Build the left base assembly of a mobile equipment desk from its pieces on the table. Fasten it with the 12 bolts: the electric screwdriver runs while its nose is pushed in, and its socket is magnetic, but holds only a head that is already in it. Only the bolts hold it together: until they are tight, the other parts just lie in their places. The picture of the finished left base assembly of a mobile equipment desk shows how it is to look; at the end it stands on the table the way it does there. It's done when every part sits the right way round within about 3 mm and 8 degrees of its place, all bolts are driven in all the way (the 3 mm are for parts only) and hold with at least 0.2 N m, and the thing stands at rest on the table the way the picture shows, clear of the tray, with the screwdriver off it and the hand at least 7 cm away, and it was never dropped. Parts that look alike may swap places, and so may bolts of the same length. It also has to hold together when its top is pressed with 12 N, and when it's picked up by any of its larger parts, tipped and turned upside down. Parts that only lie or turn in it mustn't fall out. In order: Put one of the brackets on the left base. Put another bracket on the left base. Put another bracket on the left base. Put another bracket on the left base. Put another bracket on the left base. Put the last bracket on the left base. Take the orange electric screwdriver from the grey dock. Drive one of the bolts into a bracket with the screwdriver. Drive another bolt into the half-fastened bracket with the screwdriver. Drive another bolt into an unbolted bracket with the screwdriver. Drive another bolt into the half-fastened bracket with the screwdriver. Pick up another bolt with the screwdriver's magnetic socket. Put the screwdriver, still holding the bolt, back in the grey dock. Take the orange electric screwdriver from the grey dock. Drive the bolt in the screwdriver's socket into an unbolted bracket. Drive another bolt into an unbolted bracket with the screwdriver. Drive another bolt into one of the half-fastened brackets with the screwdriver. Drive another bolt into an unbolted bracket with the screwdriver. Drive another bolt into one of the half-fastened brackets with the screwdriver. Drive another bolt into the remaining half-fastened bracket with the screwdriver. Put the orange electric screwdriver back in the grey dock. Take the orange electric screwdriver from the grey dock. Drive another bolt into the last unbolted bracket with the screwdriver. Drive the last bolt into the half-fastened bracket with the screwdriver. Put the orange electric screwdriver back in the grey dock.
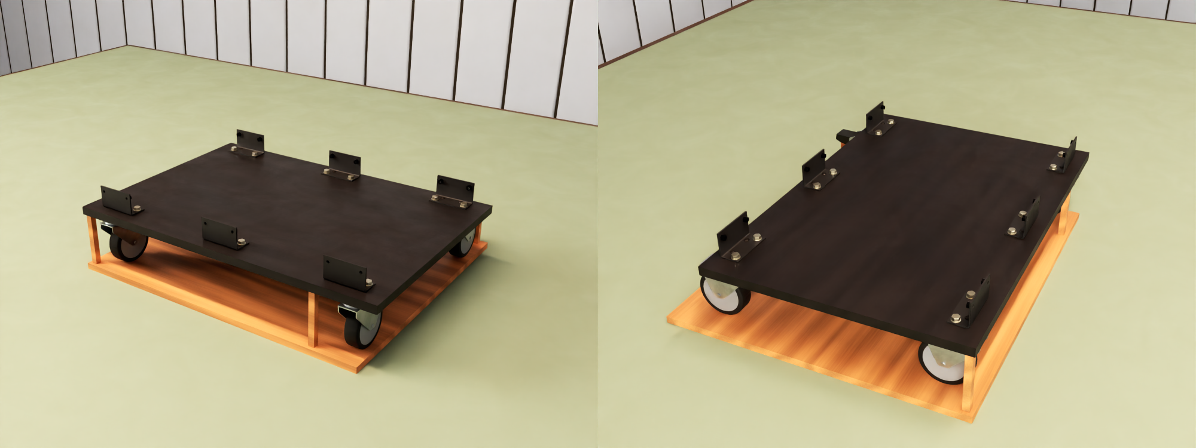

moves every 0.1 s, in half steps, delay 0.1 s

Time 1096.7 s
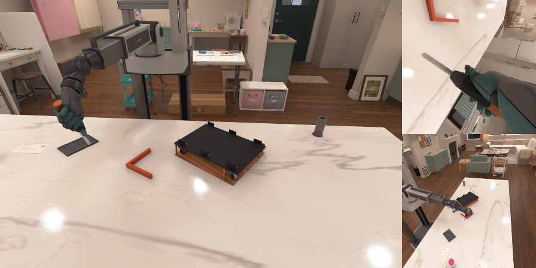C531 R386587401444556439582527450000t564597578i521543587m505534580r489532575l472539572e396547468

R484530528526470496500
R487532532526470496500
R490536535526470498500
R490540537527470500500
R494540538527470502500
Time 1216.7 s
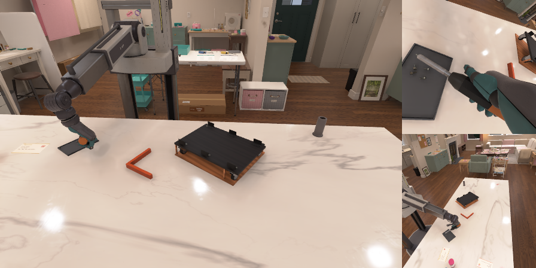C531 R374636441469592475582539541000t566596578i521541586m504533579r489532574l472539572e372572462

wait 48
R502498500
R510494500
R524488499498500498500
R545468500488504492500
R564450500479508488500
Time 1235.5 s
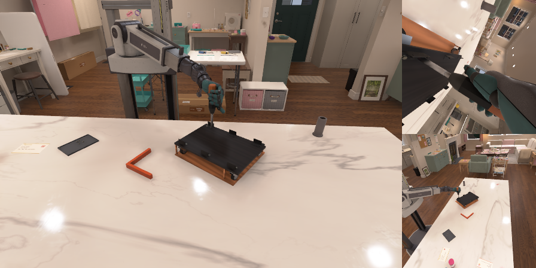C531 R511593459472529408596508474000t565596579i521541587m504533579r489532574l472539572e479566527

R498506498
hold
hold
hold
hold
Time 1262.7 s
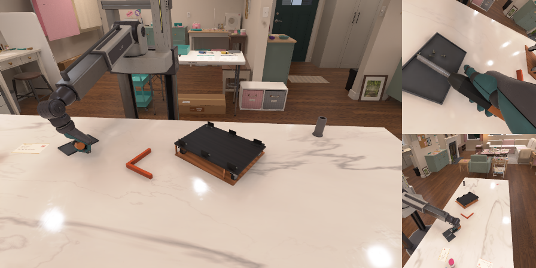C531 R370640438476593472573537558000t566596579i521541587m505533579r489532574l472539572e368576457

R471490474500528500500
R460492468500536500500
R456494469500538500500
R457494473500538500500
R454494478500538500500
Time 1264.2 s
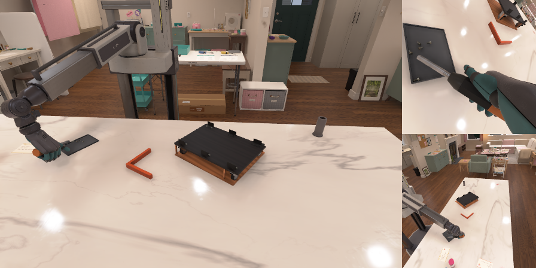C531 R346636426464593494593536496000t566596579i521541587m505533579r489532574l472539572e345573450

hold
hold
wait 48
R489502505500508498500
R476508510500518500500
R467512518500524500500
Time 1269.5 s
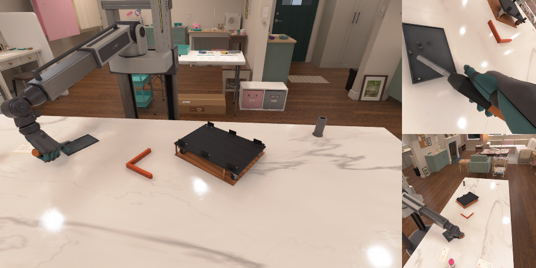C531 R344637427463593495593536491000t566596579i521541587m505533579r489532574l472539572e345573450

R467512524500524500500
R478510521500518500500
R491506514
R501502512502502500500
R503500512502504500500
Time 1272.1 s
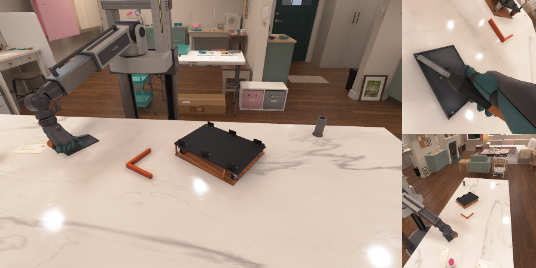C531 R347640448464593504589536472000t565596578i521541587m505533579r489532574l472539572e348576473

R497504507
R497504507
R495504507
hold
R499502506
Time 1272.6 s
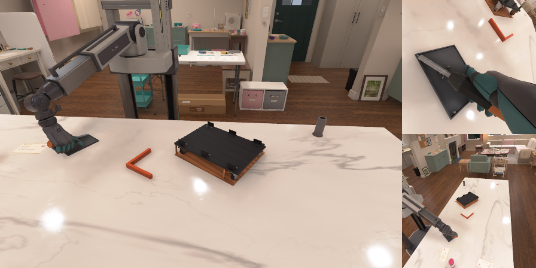C531 R347641449464593505589536472000t565596578i521541587m505533579r489532574l472539572e347577473

hold
R499502506
hold
R499502504
R498502500
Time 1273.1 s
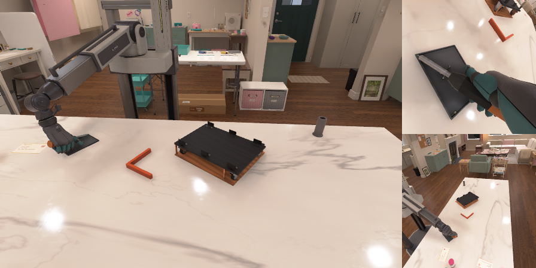C531 R347641449464593505589536472000t565596578i521541587m505533579r489532574l472539572e347577473

R498500498
R500498498
R499498496
R498494492
R499490488
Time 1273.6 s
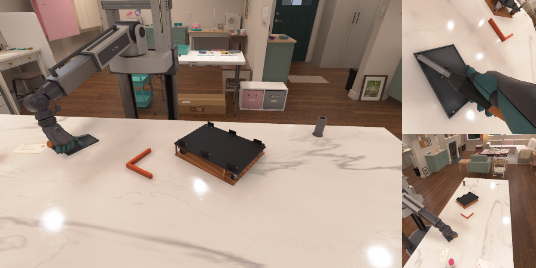C531 R347641448464593505589536472000t565596578i521541587m505533579r489532574l472539572e347577472

R498484484
R497478478
R496474474498500500500
R494470475
R496474481
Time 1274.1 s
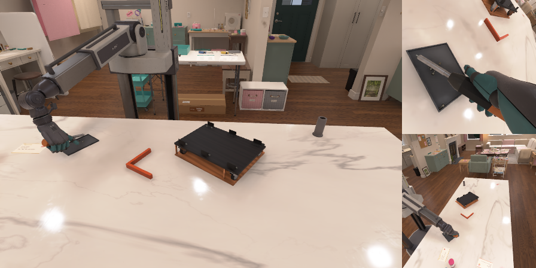C531 R346636442463593503589536472000t565596578i521541587m505533579r489532574l472539572e347573469

R497484486
R498490492
hold
hold
hold
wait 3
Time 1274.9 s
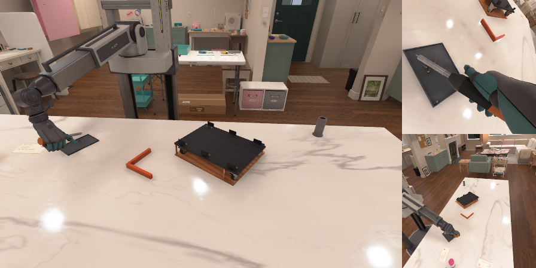C531 R346633440463593503589536472000t565596578i521541587m505533579r489532574l472539572e346570466

hold
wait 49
R510494498
R523488495
R546474494494498501500
R570460494482494504500
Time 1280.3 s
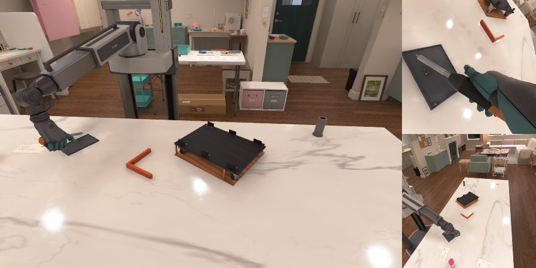C531 R348632440463593503589536472000t565596578i521541587m505533579r489532574l472539572e348569466

R589454496477492505500
R598456496477494505500
R600460496480494502500
R604464497480494502500
R601466495480494502500
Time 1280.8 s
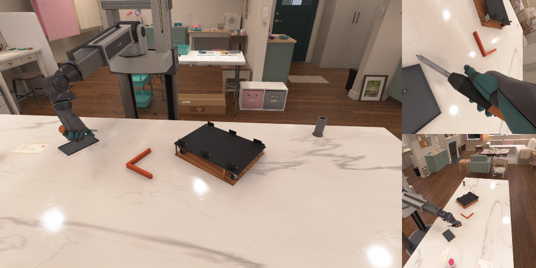C531 R372621437459590483589535470000t565596578i521541587m505533579r489532574l472539572e371560475

R600466496482494502500
R598466496484494500500
R598468498484494500500
R600466500484494502500
R601464502484496502500
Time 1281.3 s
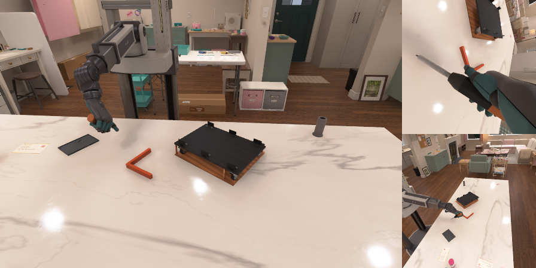C531 R399612436458584466590532469000t565596578i521541587m505533579r489532574l472539572e395555483

R601466502484496500500
R595472501484494500500
R597474501484494500500
R600474500484494500500
R600474500485494499500
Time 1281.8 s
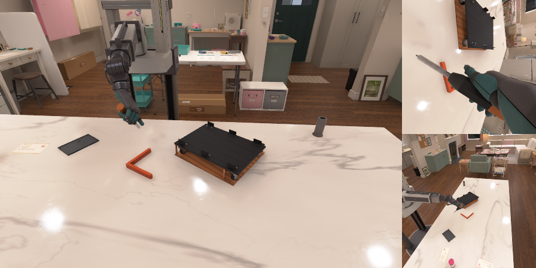C531 R427603436458577451590529468000t565596578i521541587m505533579r489532574l472539572e417551491

R598472500485496499500
R603472501484496500500
R607474500484494500500
R605476501485494499500
R601476504484494500500
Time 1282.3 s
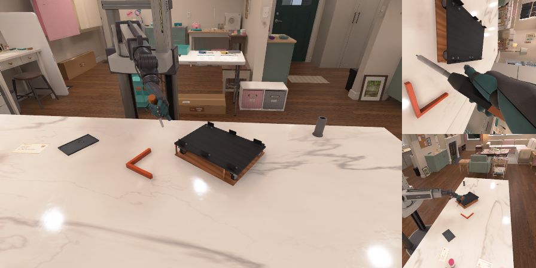C531 R459595436460567437592524468000t565596578i521541587m505533579r489532574l472539572e444549497

R602478506484494500500
R604478507484494500500
R605476509482494500500
R601478512481494498500
R604478513481494498500
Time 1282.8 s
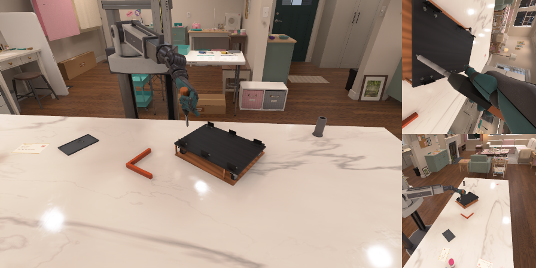C531 R485589437463557427593520469000t565596578i521541587m505533579r489532574l472539572e463549501

R604480515479494499500
R602484518477492499500
R599488522477492499500
R589492521477492497500
R576496518477492497500
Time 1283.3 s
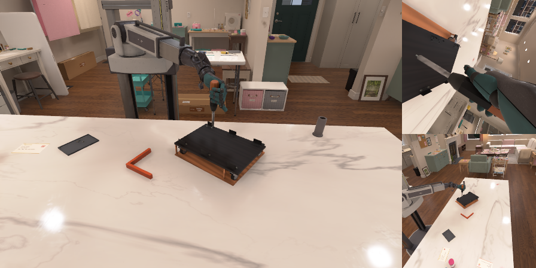C531 R514584442468541415595513471000t565596579i521541587m505533579r489532574l472539572e485553509

R556502512483494498500
R538508506491496498500
R523508501
R512504497
R502500498
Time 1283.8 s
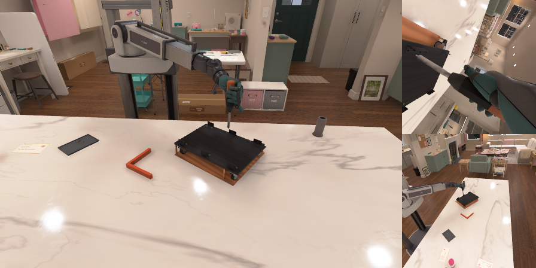C531 R529585445472530409596508473000t565596579i521541587m505533579r489532574l472539572e496560513

hold
hold
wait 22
R495500497
R492504494
R492506494
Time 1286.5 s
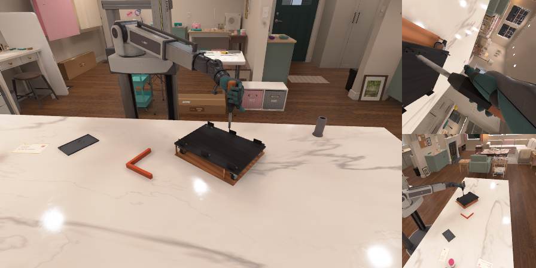C531 R529585444472530409596508473000t565596579i521541587m505533579r489532574l472539572e496560512

R495508497
R498508498
R498508498
R498508498
R500508500
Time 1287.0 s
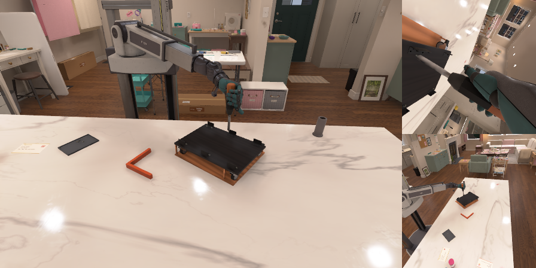C531 R528588444472530409596508473000t565596579i521541587m505533579r489532574l472539572e496562512

R500508498
R498508498
R495508497
R496510499
R496506501
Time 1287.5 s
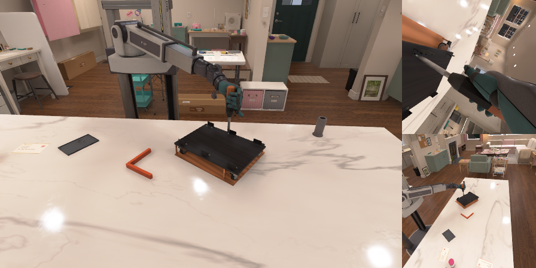C531 R528590444472530409596508473000t565596579i521541587m505533579r489532574l472539572e496564512

R498502502
R500500500
R501500494m501500493
R502500489
R502500491
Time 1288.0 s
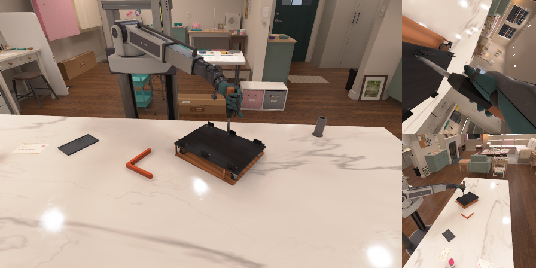C531 R528591444472530409596508473000t566596579i521541587m505533579r489532574l472539572e496565512

R502498500
R499498504
R495498507
R491498504
R488500501
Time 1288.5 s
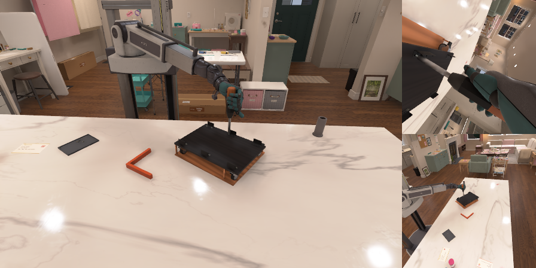C531 R529591444472530409596508473000t566596579i521541587m505533579r489532574l472539572e496565512

R491500496
R498502492
R504502489
R506502492
R507500496
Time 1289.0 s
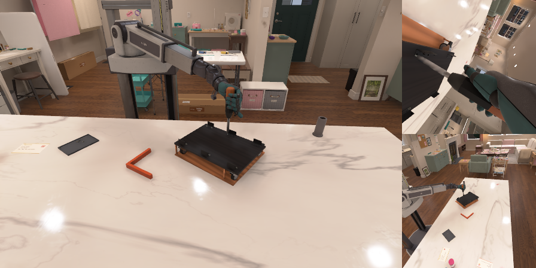C531 R528591443472530409596508474000t566595579i521541586m505533579r489532574l472539572e496565511

R502500502498500500500
R495500503
R491502504
R492502502
R497498497
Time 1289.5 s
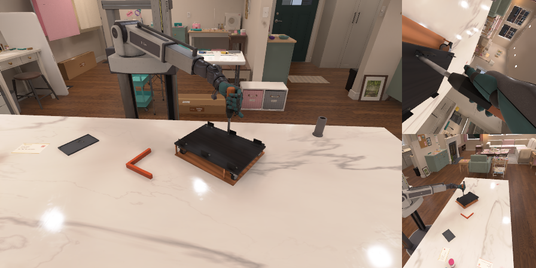C531 R528591444472530409596508474000t565596579i521541587m505533579r489532574l472539572e496565512

R499498494
R499500494
R499504496
R497506497
R497506497
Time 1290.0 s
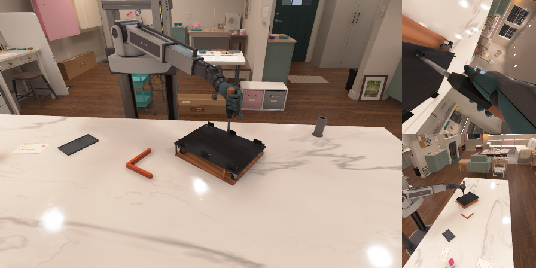C531 R529592443472530409596508473000t566596578i521541586m505533579r489532574l472539572e496566511

R495508497
R496510499
hold
R500506498
hold
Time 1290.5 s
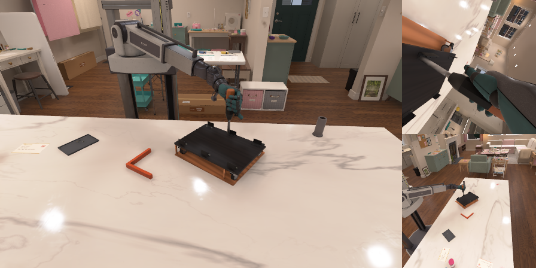C531 R528593444472531409596508474000t565596578i521541586m505533579r489532574l472539572e496566511

hold
hold
R498506498
hold
hold
